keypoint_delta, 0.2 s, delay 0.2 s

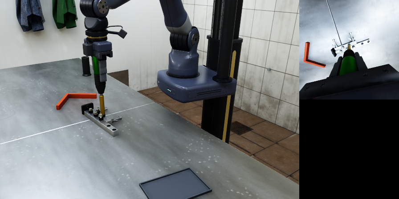R -166 285 873, 0 100 0, 58 0 -81, 36. Base. Camera 1218, 0 39 92, 100 0 0

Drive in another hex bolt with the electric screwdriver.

R500513500522500470480500529 B500500500
